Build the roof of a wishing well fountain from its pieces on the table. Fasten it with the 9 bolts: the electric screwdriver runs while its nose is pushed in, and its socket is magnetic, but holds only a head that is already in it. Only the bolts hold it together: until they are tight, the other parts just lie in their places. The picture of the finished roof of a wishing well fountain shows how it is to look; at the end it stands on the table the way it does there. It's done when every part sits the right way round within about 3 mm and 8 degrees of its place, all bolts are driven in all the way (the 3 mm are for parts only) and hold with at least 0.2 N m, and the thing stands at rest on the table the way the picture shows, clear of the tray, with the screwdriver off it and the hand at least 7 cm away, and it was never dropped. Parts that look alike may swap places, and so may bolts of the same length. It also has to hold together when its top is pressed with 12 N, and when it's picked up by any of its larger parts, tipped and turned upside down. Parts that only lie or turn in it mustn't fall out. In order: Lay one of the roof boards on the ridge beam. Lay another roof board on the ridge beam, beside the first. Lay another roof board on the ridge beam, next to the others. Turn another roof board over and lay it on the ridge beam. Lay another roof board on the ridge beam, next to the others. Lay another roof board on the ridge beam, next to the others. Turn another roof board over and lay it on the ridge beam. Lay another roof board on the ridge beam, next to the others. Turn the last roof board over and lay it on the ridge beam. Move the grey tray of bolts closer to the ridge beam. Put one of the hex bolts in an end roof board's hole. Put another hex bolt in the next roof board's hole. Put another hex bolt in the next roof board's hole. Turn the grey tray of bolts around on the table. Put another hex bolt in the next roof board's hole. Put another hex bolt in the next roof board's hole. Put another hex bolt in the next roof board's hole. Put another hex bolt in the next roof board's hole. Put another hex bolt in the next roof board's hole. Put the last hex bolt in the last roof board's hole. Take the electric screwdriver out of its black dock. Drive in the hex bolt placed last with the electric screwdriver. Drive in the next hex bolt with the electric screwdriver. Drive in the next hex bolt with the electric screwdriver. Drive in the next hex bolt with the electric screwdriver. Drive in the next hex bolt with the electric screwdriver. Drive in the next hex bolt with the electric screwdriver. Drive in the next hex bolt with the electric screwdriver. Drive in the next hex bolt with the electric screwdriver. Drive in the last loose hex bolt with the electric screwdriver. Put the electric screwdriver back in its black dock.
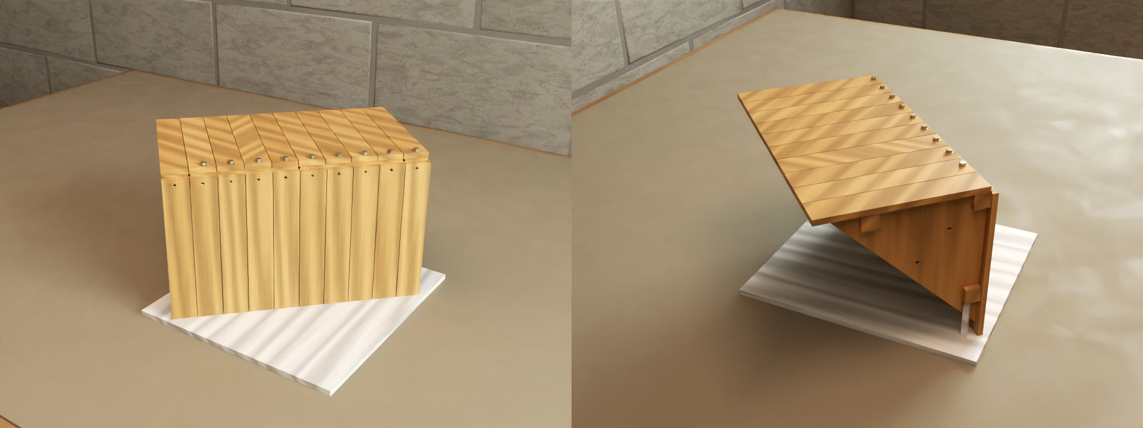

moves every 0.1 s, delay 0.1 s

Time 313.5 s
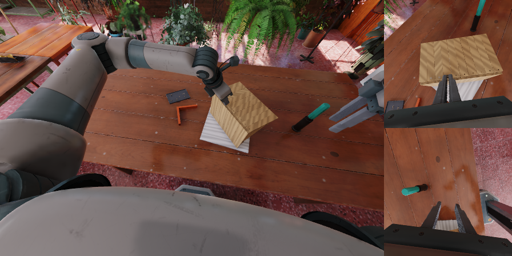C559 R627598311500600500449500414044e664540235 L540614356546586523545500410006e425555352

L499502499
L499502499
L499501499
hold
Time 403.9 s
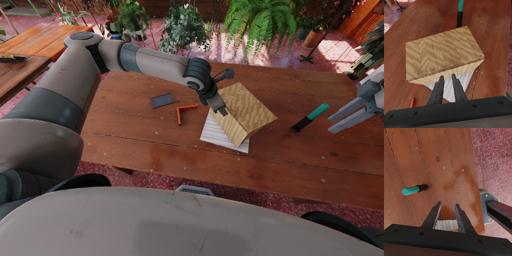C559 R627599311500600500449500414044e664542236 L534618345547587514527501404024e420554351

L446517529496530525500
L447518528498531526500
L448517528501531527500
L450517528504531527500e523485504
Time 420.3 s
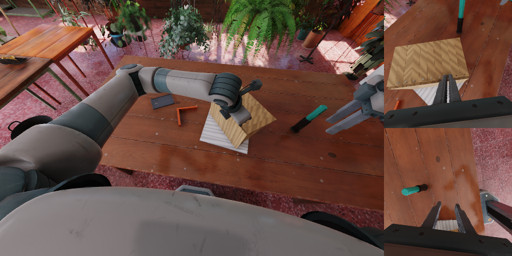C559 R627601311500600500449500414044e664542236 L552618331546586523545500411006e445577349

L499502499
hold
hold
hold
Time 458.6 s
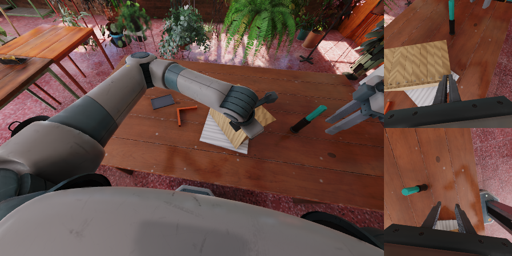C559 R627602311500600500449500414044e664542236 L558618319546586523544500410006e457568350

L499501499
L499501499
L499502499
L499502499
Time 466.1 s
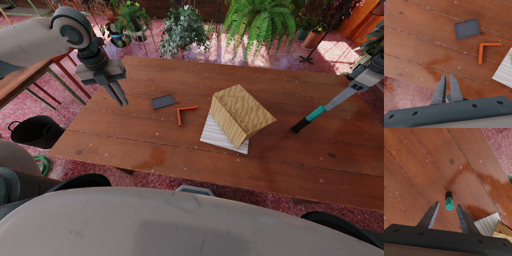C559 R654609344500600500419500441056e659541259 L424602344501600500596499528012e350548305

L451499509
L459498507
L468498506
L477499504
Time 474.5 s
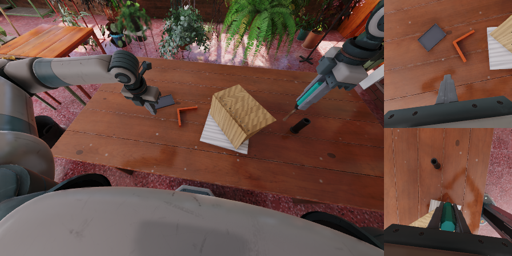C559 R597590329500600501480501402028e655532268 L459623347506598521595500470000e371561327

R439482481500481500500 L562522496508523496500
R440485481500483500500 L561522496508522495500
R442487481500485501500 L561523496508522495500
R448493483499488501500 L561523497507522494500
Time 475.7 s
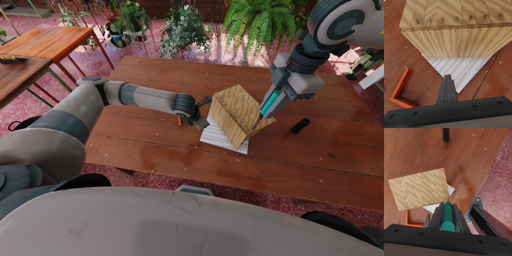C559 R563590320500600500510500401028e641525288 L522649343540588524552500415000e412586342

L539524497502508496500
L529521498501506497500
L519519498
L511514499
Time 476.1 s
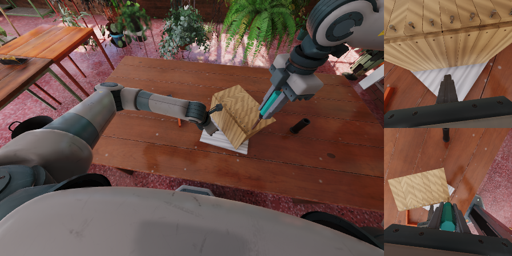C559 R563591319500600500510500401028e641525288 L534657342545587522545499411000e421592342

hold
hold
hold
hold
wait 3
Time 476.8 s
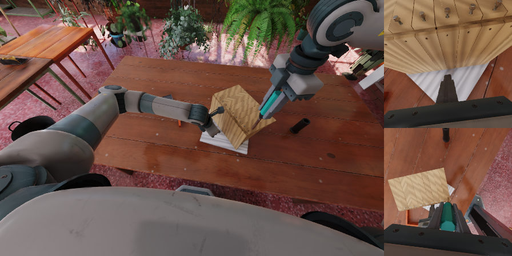C559 R563590320500600500510500401028e642525288 L535659342545587522545499411000e422594341

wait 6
L500501499
L500503499
L500506499
L499507499
L499508499
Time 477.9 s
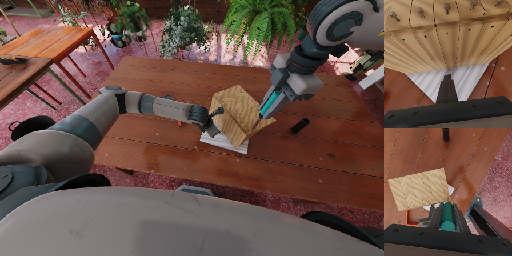C559 R563590320500600500510500401028e641525288 L536661342545587522545499411000e422595341

L499508499
L499509499
L499510499
hold
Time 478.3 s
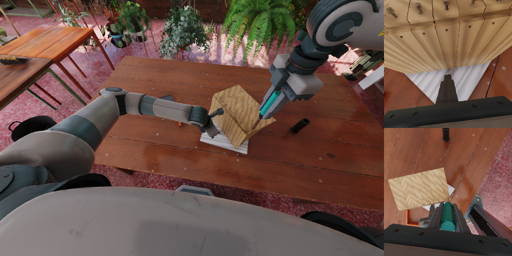C559 R563591320500600500510500401028e642525288 L536662343546586522545500411000e422596341

hold
hold
hold
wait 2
Le499525487
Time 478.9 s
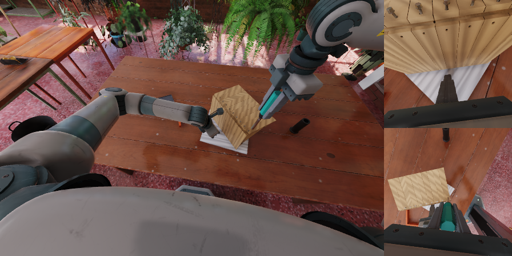C559 R563591320500600500510500401028e642525289 L536662343546586522545500411000e422596341

hold
hold
L499509499
hold
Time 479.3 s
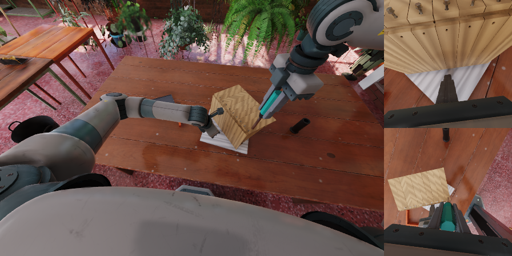C559 R563590320500600500510500401028e642525288 L536661343546586522545500410000e421601338

hold
hold
hold
hold
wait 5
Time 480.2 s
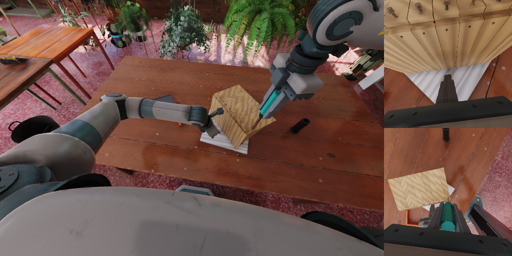C559 R563590320500600500510500401028e642525288 L536661343546586522545499410000e421601338

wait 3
R498499499
R495501498
R492503497
R492505497
R494504498
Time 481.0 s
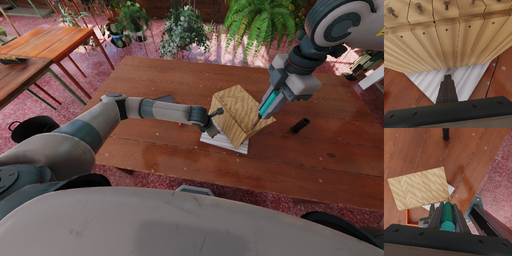C559 R562591319500600500510500401028e641525290 L536661343546586522545499410000e421601338

R497502499
hold
hold
hold
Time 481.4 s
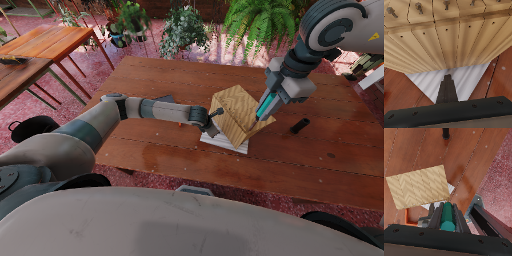C559 R561592319500600500510500401028e640525291 L536661343546586522545499410000e421601338

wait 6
R499500500
R500503500
R500505501
R500507501
R500507500
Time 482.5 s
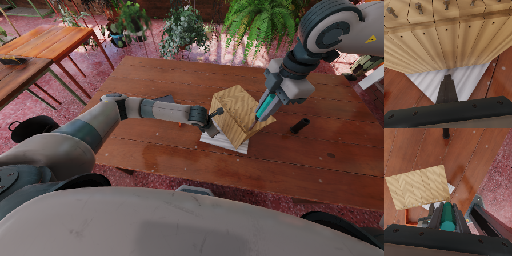C559 R561594319500600500510500401028e640527291 L536661343546586522545499410000e421601338

R500508499
R500508499
hold
R501504500 L499510499
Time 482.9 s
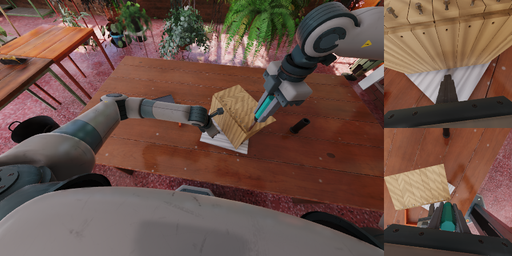C559 R561595320499600500510500401028e641527291 L536661343546586522545499410000e421601338

hold
R501505500
hold
R501506499
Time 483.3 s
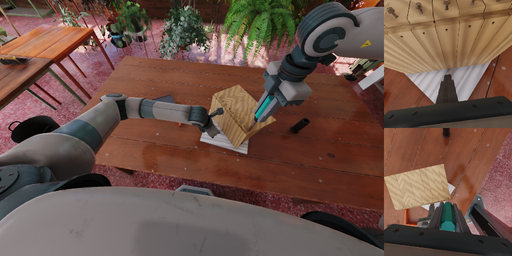C559 R561595320499600500510500401028e641528291 L536661343546586522545499410000e421601338

hold
hold
hold
hold
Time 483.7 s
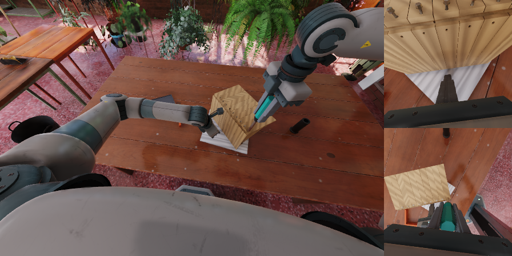C559 R561595320499600500510500401028e641528291 L536661343546586523545499410000e421601338

hold
R501506500
hold
hold
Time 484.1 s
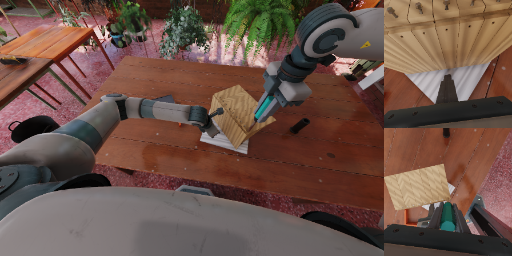C559 R561595320499600500510500401028e641528291 L536661343546586522545499410000e421601338

hold
hold
hold
R501506499
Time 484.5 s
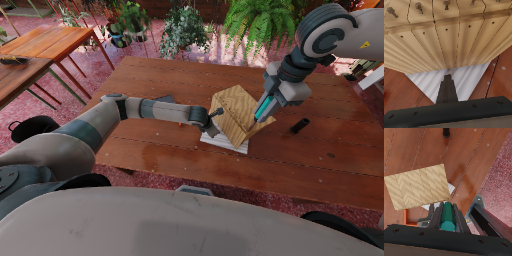C559 R561596320499600500510500401028e641528291 L536661343546586522545499411000e421601338

hold
hold
hold
hold
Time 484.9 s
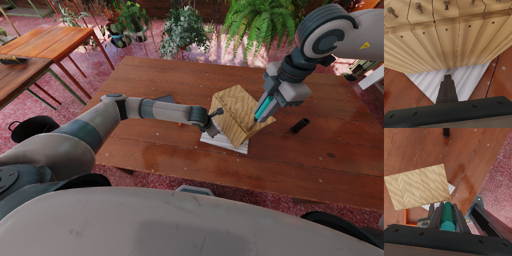C559 R561596320499600500510500401028e641528291 L536661343546586522545499411000e421601338

hold
R501506500
hold
hold
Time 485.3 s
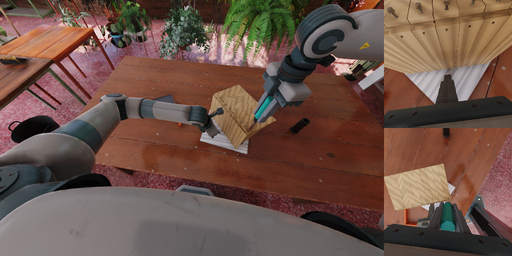C559 R561596320499600500510500401028e641528291 L536661343546586522545499411000e421601338

hold
R501506499
hold
hold
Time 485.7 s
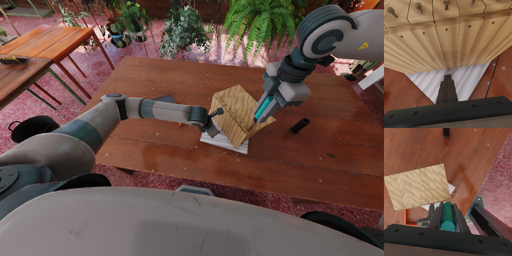C559 R561596320499600500510500401028e641528291 L536661343546586522545499411000e421601338

hold
R501506500
hold
hold
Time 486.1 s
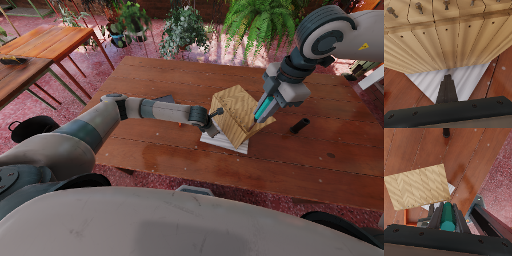C559 R561596320499600500510500401028e641528291 L536661343546586522545499411000e421601338

R501506499
hold
R501506499
hold
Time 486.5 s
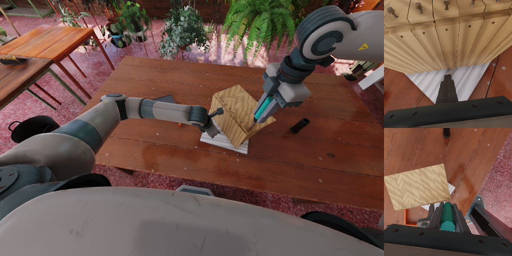C559 R561596320499600500511501401028e641528291 L536661343546586522545499411000e421601338

hold
hold
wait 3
Re488613525
R501503499
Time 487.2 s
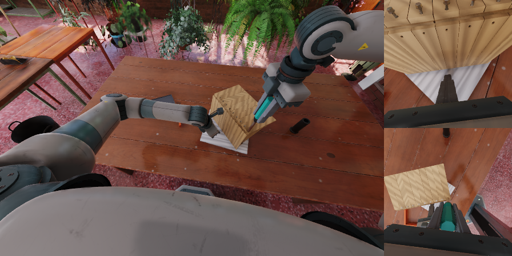C559 R561596320499600500510500401028e641528291 L536661343546586522545499411000e421601338

R502498500e491592521
R503493500e496553508 Le501504499
R503488499e501513500
R501488499e501489499 L499509499
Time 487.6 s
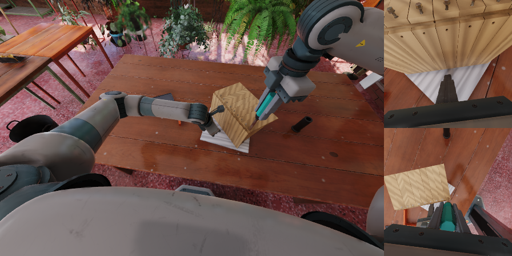C559 R561591319499600500510500401028e639548297 L536658343546586522545499410000e421599339

R499489501e499484500 Le502504498
R496493506e498484502
R493496512e495482504 L499510499e501508500
R490497515e493481506 L499511499
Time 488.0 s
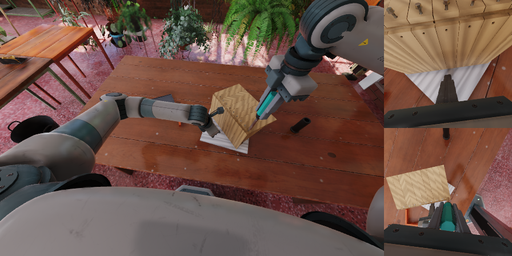C559 R560591321500600500510500401028e638544297 L536660343546586522545499411000e421600339

R490502514e492486507
R492502512501500500500
L499510499
hold
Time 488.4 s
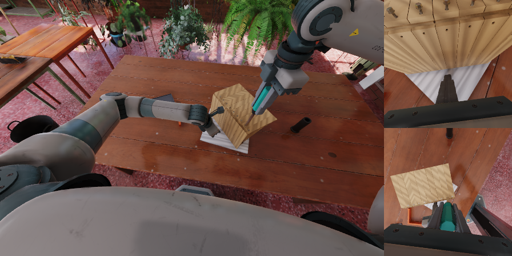C559 R557591325500600500510500401028e636541299 L536660343546586522545499410000e421600338

L499511499
hold
hold
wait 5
R500500500
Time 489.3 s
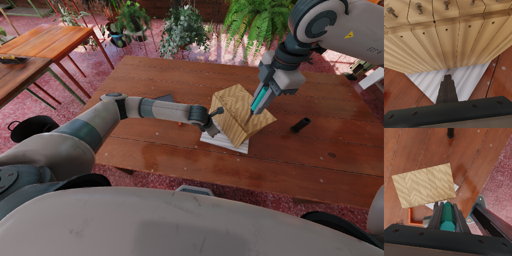C559 R557591326500600500510500401028e636541300 L536660343546586522545499410000e421600338

R500502500
R500505499
R500507499
R500508499
R500508500
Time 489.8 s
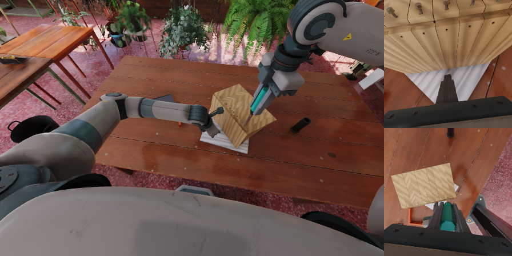C559 R557592326500600501510501401028e636542300 L536660343546586522545500410000e421600339

R500506500
hold
hold
R500504500
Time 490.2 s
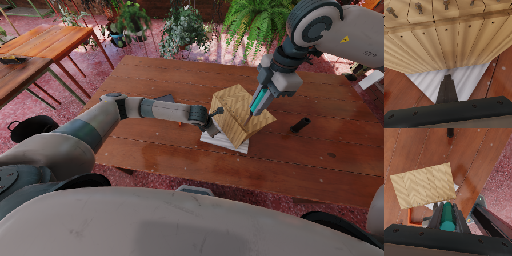C559 R557593326500600500510500401028e636542300 L536660343546586523545500410000e421601339

R500505500
hold
R500505500
R500505500
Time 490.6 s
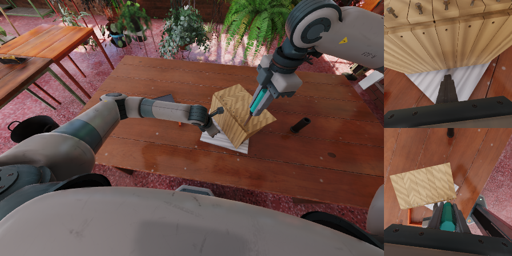C559 R557594326500600500510500401028e636543300 L536660343546586523545500410000e421601339

R500506500
hold
hold
hold
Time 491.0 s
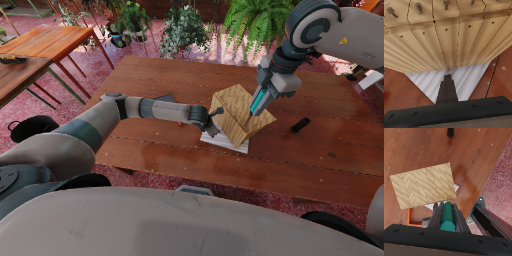C559 R557594326500600500510500401028e636543300 L536660343546586523545500410000e421601339

hold
R500506500
hold
hold
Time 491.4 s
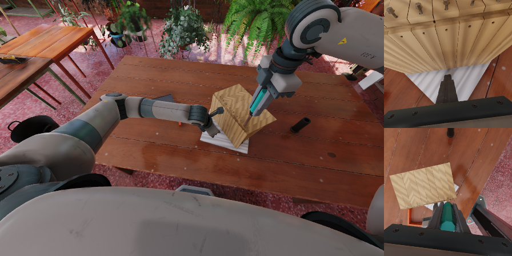C559 R557594326500600500510500401028e636543300 L536660343546586523545500410000e421601339

hold
R500506499
hold
hold
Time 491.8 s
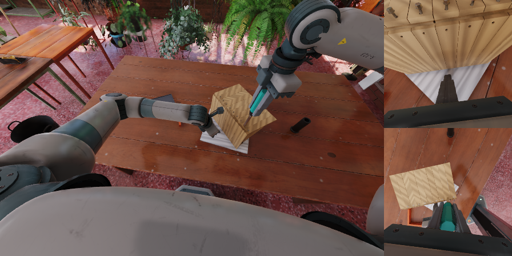C559 R557594326500600500510500401028e636543300 L536660343546586523545500410000e421601339

R500506500
hold
R500506500
hold
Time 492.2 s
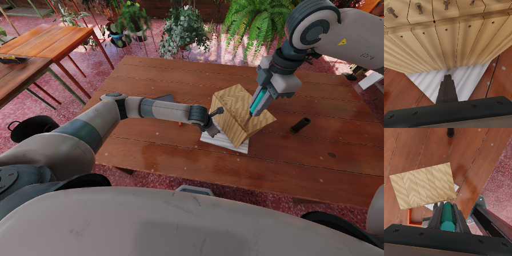C559 R557594326500600500510500401028e636543300 L536660343546586523545500410000e421601339

hold
R500506500
hold
R500506500
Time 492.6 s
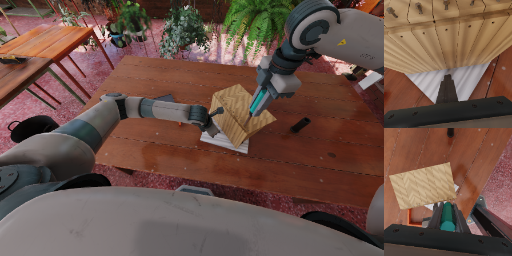C559 R557595326500600500510500401028e636543300 L536660343546586523545500410000e421601339

hold
hold
R500506500
hold
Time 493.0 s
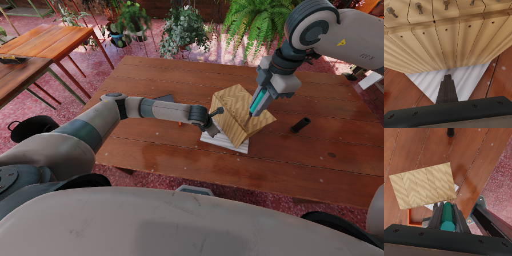C559 R557595326500600500510500401028e636543300 L536660343546586523545500410000e421601339

R500506499
hold
R500506500
R500506500
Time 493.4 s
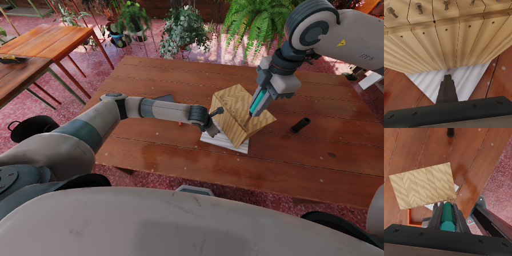C559 R557595326500600501510501401028e636543300 L536660343546586523545500410000e421601339

hold
hold
hold
R500507500
